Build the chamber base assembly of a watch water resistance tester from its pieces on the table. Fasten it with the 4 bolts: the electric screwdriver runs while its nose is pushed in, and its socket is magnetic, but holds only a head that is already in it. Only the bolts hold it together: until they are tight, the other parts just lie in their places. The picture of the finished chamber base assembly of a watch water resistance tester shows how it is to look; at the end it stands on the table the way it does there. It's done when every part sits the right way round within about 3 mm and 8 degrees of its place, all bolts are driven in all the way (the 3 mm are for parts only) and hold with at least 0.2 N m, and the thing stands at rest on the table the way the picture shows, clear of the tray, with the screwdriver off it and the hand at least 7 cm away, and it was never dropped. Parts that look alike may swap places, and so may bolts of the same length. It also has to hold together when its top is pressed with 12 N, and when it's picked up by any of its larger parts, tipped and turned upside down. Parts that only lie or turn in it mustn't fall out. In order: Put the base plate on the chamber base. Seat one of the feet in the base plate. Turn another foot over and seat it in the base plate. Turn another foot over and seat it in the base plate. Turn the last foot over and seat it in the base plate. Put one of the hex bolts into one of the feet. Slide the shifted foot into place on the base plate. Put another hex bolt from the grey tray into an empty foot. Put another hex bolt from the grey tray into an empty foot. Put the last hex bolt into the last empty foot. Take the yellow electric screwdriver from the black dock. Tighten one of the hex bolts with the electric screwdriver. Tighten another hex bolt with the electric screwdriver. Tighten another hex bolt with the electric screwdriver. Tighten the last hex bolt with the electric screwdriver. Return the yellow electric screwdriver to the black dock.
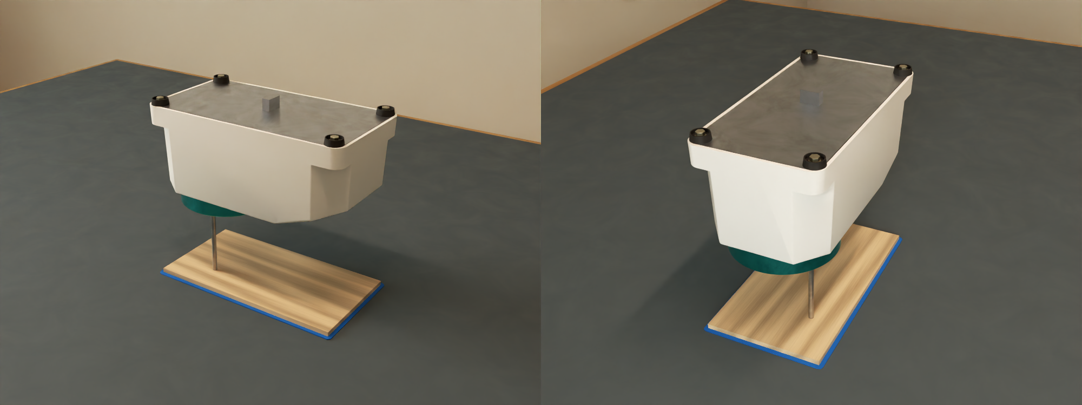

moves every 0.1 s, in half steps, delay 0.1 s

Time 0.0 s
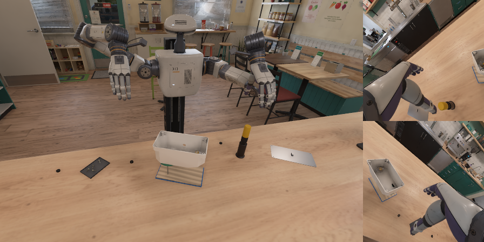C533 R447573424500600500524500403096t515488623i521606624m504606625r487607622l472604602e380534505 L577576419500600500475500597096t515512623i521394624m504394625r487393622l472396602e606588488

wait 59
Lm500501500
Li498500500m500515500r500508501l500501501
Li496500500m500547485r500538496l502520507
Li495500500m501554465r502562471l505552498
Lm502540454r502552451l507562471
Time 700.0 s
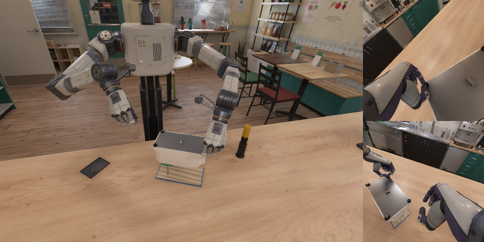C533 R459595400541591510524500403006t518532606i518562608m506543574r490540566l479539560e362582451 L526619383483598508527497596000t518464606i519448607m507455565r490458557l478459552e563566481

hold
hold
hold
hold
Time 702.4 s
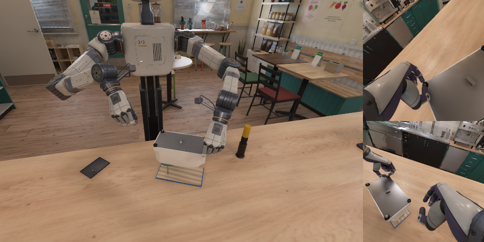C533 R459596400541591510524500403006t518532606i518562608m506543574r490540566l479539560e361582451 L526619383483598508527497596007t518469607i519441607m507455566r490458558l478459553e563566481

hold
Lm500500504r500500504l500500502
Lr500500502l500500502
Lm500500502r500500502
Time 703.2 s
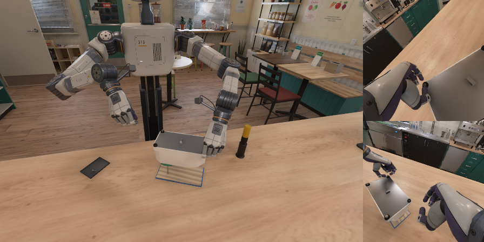C533 R459596400541591510524500403006t518532606i518562608m506543574r490540566l479539560e361582451 L526619383483598508527497596009t518470606i518436607m507456574r490459566l479461559e563566481

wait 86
L500496500
L500492500
L500484500
L500474500
L500460500t500497499i500502499m500500499r500500499l500499499
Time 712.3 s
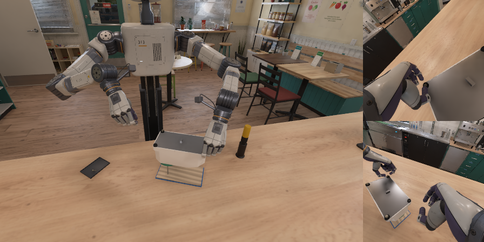C533 R459596400541591510524500403006t518532606i518562608m506543574r490540566l479539560e361582451 L526617383483598508527497596009t518470606i518436607m507456574r490460566l479461559e563565481

L500450500t500496499i500503499m500500497r500500497l501500497
L500450502t500496499i500503499l501500497
L500454500m500500497r500500497l501500497
L500462500i500502500m500500497r500500497l500500498
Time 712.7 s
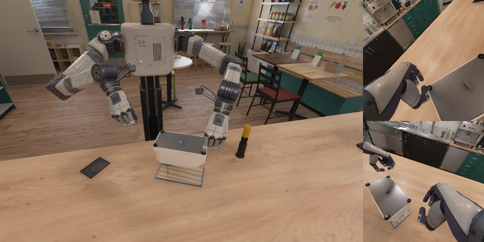C533 R459596400541591510524500403006t518532606i518562608m506543574r490540566l479539560e361582451 L526608383483598508527497596004t518467605i518439606m507456572r490460564l479461557e565561481

L500472500t500502501i500499501m500500502r500500502l500500502
L500484500m500501504r500501503l500500502
Lr500500502l500500502
L500500500m499500502r500500502l500500502
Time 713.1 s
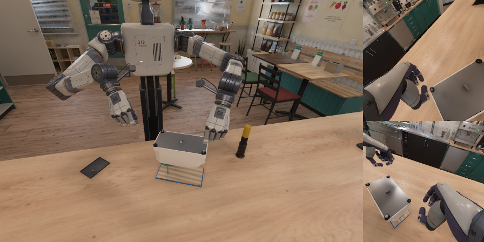C533 R459596400541591510524500403006t518532606i518562608m506543574r490540566l479539560e361582451 L526602383483598508527497596005t518467606i518438607m507457573r490460564l479461558e565559481

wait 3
L500500500 B500499500
B500492500
B500479500
B500465500
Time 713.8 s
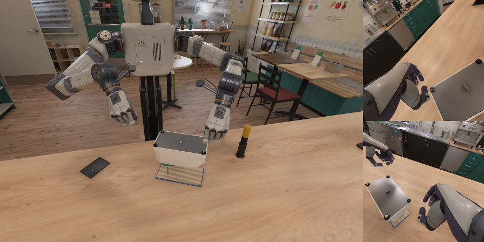C533 R458596400540591510524500403006t518532606i518562608m506543574r490540566l479539560e358582450 L525602383483598508527497596005t518468606i518438607m506457574r490460566l479461559e561559480

L489498498502500500500 B500453500
R489502498 B500444500
B500439500
B500440500
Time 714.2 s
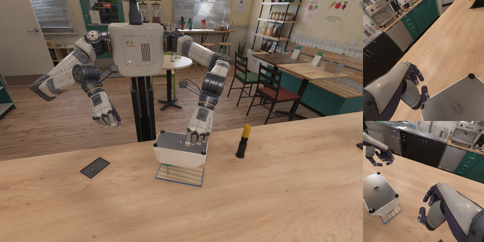C533 R436596394541591510524500403006t518532606i518562608m506543574r490540566l479539560e336582445 L504602377482598509527496596005t518468606i518438607m506457574r490460566l479461559e539559474

B500446500
B500454500
B500466500
B500480500
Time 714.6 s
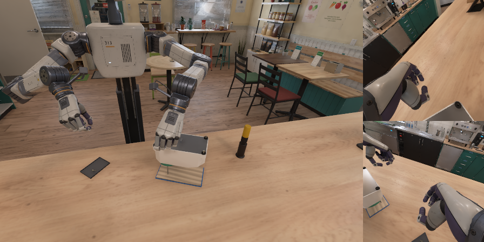C533 R416596389541591510524500403006t518532606i518562608m506543574r490540566l479539560e319582441 L483602372483598509527496596005t518468606i518438607m506457574r490460566l479461559e523559470

hold
hold
hold
hold
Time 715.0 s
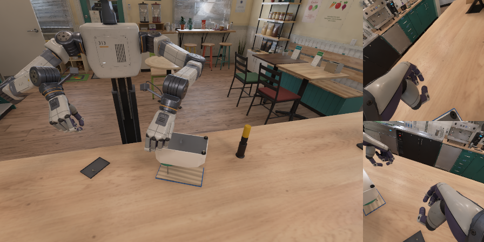C533 R412596388541591510524500403006t518532606i518562608m506543574r490540566l479539560e315582440 L479602371483598509527496596005t518468606i518438607m506457574r490460566l479461559e518559469

hold
hold
hold
hold
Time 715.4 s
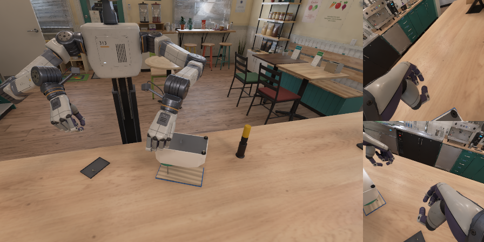C533 R412596388541591510524500403006t518532606i518562608m506543574r490540566l479539560e315582440 L479602371483598509527496596005t518468606i518438607m506457574r490460566l479461559e518559469

hold
hold
hold
hold
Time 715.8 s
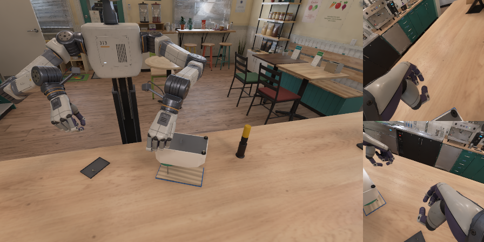C533 R412596388541591510524500403006t518532606i518562608m506543574r490540566l479539560e315582440 L479602371483598509527496596005t518468606i518438607m506457574r490460566l479461559e518559469

hold
hold
hold
hold
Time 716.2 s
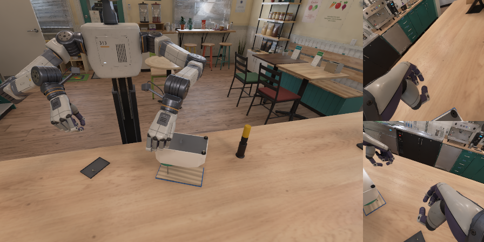C533 R412596388541591510524500403006t518532606i518562608m506543574r490540566l479539560e315582440 L479602371483598509527496596005t518468606i518438607m506457574r490460566l479461559e518559469

hold
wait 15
R496502501500498498500t499496501i499504500 L496502501
R490510504495496497500 L488506504
R479520509491490495500t500497500 L477516510500500498500
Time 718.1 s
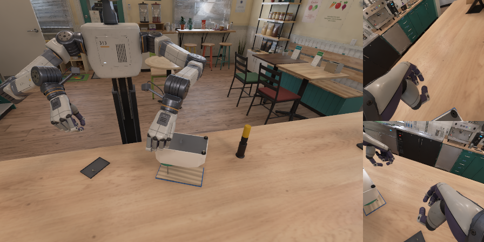C533 R412596388541590510525499403009t517530607i518564608m506543574r490540566l479539560e313583441 L479602371483598509527496596005t518468606i518438607m506457574r490460566l479461559e518559469

R464532518486484490500 L466526514
R449546522481476485500 L452534518497498496500
R436560530477470481500 L437542522497498496500
R430564531477468479500 L431548527497500496500
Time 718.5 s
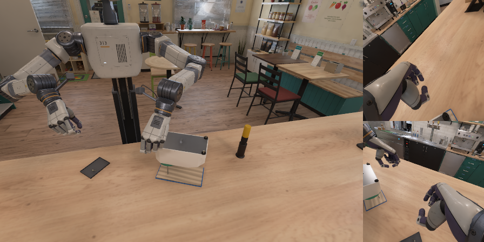C533 R405603391546589507535489407012t517528607i517566608m506543574r490540566l479539560e303584449 L472607374484598508527497596005t518468606i518438607m506457574r490460566l479461559e518561469

R443552525479474483500 L443540521499500496500
R458540519484480486500e453460538 L458530517
R466536515486482488500 L466528514500498498500
R464536514488484488500 L466528514
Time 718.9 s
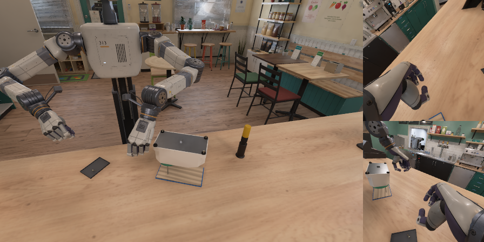C533 R393615397556583504551469420012t517528607i517566608m506543574r490540566l479539560e286576464 L459616379487599507526497596005t518468606i518438607m506457574r490460566l479461559e516566469

R464536514488484490500e486514537 L464526516498500498500
R464536514486484490500 L462526516497500496500
R466536517486482488500 L462528516
R466534515486482488500 L462526514500500498500e487508492
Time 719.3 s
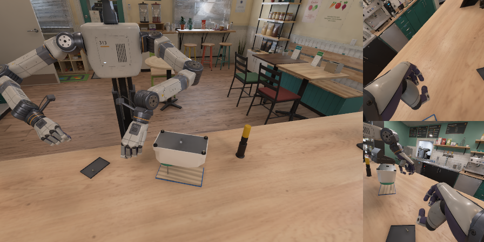C533 R385622400562579503557458430012t517528607i517566608m506543574r490540566l479539560e285582473 L452622382489599505525498597005t518468606i518438607m506457574r490460566l479461559e514569469

R462538516484480488500 L450536518499500496500
R458544517482480487500 L433548523497498494500
R462540516484482488500 L420558529497498494500
R472530513489486492500 L418558529497498494500
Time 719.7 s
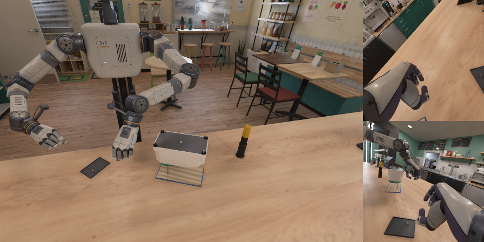C533 R378629403567574503561447442012t517528607i517566608m506543574r490540566l479539560e288593481 L442629385491599505525498597005t518468606i518438607m506457574r490460566l479461559e510572467

R483516507493490495500 L418560529
L420558531497498494500e445536486
L418558533497498494500
L418556531497498494500
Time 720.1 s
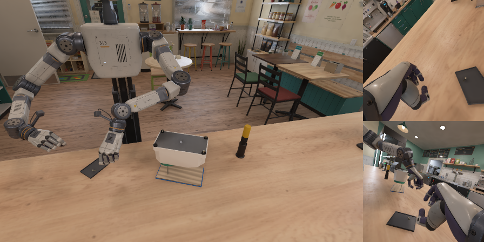C533 R374633405570571504563441449012t517528607i517566608m506543574r490540566l479539560e291597485 L425642392495600503523498597005t518468606i518438607m506457574r490460566l479461559e499580464

L421560529497498494500
L427556526
L441552523497500496500
L452546520497500496500e452522502
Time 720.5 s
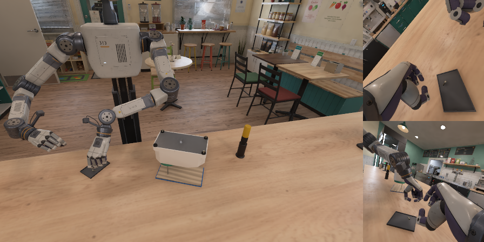C533 R374633405570571504563441449012t517528607i517566608m506543574r490540566l479539560e291597484 L409654398498600501522499597005t518468606i518438607m506457574r490460566l479461559e486589463

L468540513
L481530507
L492522503
L496512503500500500500
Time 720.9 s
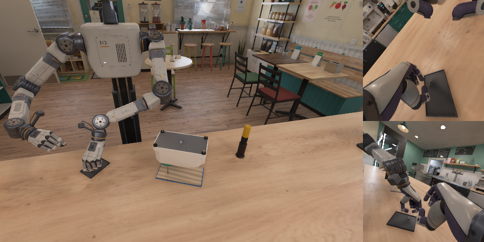C533 R374633405570571504563441449012t517528607i517566608m506543574r490540566l479539560e291597484 L401662400500600500522500598005t518468606i518438607m506457574r490460566l479461559e478593464

L500508500
L500504500
hold
hold
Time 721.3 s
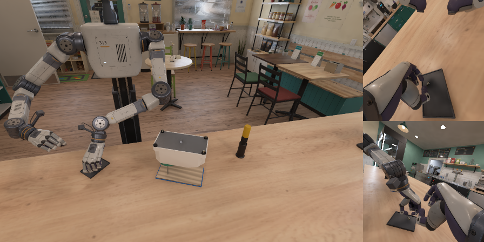C533 R374633405570571504563441449012t517528607i517566608m506543574r490540566l479539560e291597484 L401664401500600500522500598005t518468606i518438607m506457574r490460566l479461559e477594465

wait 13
L500502500
L502504500
L502508500
L502510500
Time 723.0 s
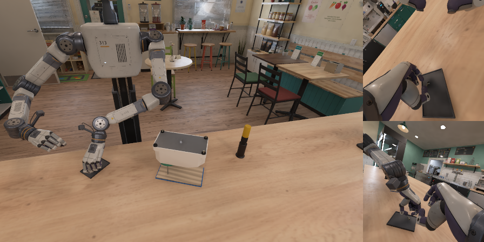C533 R374633405570571504563441449012t517528607i517566608m506543574r490540566l479539560e291597484 L401665401500600500522500598005t518468606i518438607m506457574r490460566l479461559e477594465

L502512500500500498500
L502512498
L502512498
L502510500
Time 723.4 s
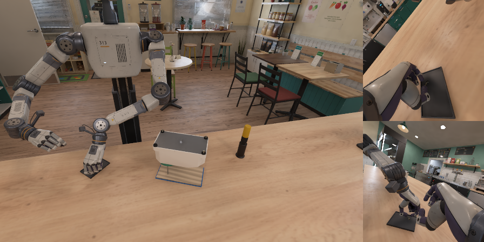C533 R374633405570571504563441449012t517528607i517566608m506543574r490540566l479539560e291597484 L402667400501600500522500598005t518468606i518438607m506457574r490460566l479461559e476595465

L500508500
L500508500
L500508500
L500506500
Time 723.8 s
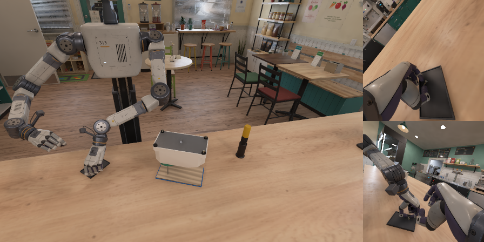C533 R374633405570571504563441449012t517528607i517566608m506543574r490540566l479539560e291597484 L402669400501600500522500598005t518468606i518438607m506457574r490460566l479461559e475596466

L498506500
hold
L500500500i499500501
hold
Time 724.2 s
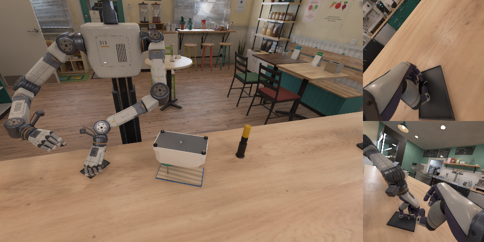C533 R374633405570571504563441449012t517528607i517566608m506543574r490540566l479539560e291597484 L402669400501600500522500598005t518468606i518438607m506457574r490460566l479461559e475596466

Li499500501
hold
hold
hold
Li500499501
hold
hold
Li499499501
hold
hold
hold
hold
hold
hold
hold
Li499498501
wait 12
L500502500t500499500i500500501
Li500501500
Lt500496498i501504498m500499498r500499498l500500499
Lt500494497i501506497m501500497r500500497l500500497
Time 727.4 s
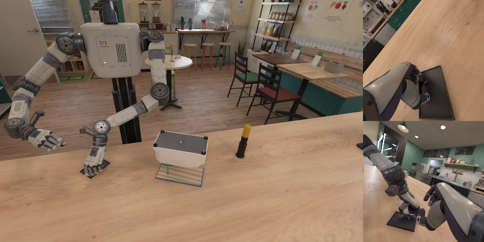C533 R374633405570571504563441449012t517528607i517566608m506543574r490540566l479539560e291597484 L402669400501600500522500598005t518467606i518438608m506457574r490460566l479461559e475596466

Lm501500497l501500497
L498502500t500496499i500503499m500500497r500500497l501499497
Li500502500m500500497r500500497l501499498
L500502500m500500497r500500497l500500498
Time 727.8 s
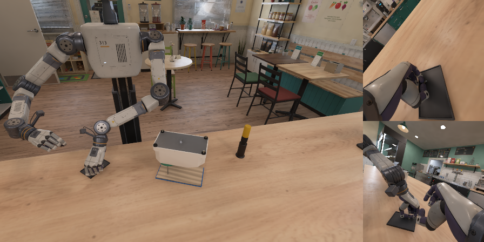C533 R374633405570571504563441449012t517528607i517566608m506543574r490540566l479539560e291597484 L402670400501600500522500598000t518461604i519444605m507457570r490460563l479461556e475596466

Lt500498500i500502500m500500497r500500497l500500498
Li500502500m500500497l500500498
L500504500m500500497r500499497l500499498
hold
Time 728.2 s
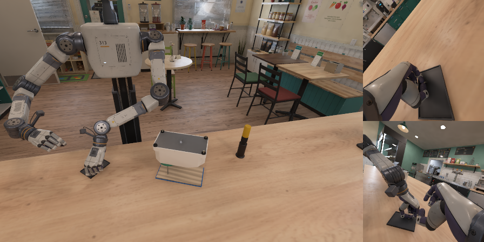C533 R374633405570571504563441449012t517528607i517566608m506543574r490540566l479539560e291597484 L402670400501600500522500598000t518460604i519445605m507457566r491460559l479460553e475596466

Lt500499500i500501501m500499498r499499499l500499499
L500502502t500497499i500502500r499499499l500499499
Lt500496498i500503500m500499499
L500504500r500499499
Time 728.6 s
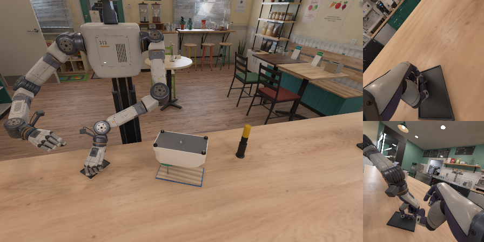C533 R374633405570571504563441449012t517528607i517566608m506543574r490540566l479539560e291597484 L402669400501600500522500598000t518460605i519445606m507456563r490459557l479459551e475596466

Lt501495498i501504499r500498499
hold
hold
hold
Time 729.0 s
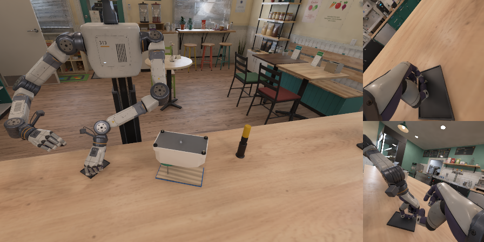C533 R374633405570571504563441449012t517528607i517566608m506543574r490540566l479539560e291597484 L402669400501600500522500598000t518460605i519446606m507455563r490457556l478459551e475596466

hold
hold
Le472586577
hold
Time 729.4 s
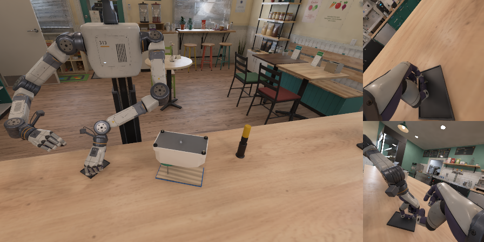C533 R374633405570571504563441449012t517528607i517566608m506543574r490540566l479539560e291597484 L400669400500600499523501597000t518460605i520446607m507455563r490457556l478459551e474601470

R502502502 L509506505
R508508501 L508498501t500496498i500503499
R518518499 L502492500500500500500
R522524499 L500482498502500502500t500497498i500503499
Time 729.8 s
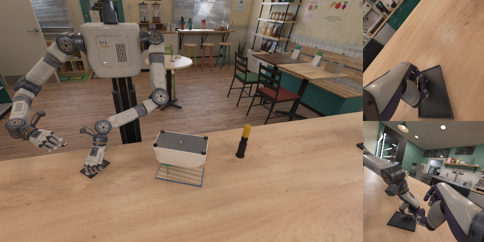C533 R376634405570571504563441449012t517528607i517566608m506543574r490540566l479539560e291598484 L402669401501600500522500597000t518460605i519445607m507455563r490457556l478459551e472607476

R527526502 L498476500505498507500
R531530503 L494470503508498515500
R531530503 L491470506516498526500
R529528502 L489472506524496535500t500497499r500500501
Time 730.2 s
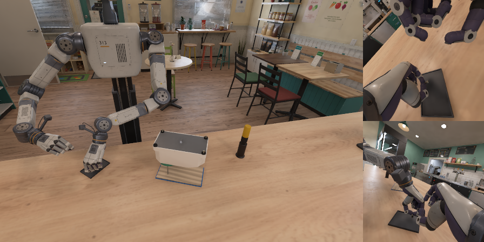C533 R382640406570571504563441449012t517528607i517566608m506543574r490540566l479539560e295602484 L400664401493600505521497598000t518460605i519446607m507455563r490457556l478459551e474606475

R522522501 L487472508529496544500m500500501
R518518501 L484474513532496552500
R512512502 L484476513533494556500l500500501
R508508501 L484478513535494555500
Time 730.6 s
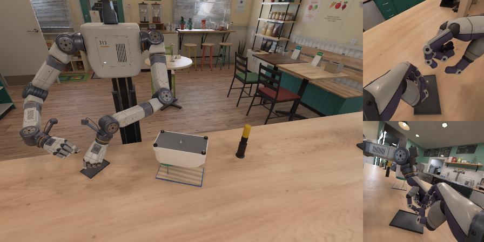C533 R386644406570571504563441449012t517528607i517566608m506543574r490540566l479539560e299606483 L396658404461589525522483596000t518459605i519445607m507456564r490457557l478459551e477606476

R504506499 L483480511532494550500
L483484511527496542500
L487488508519496533500r500501500
L491492507514498522500
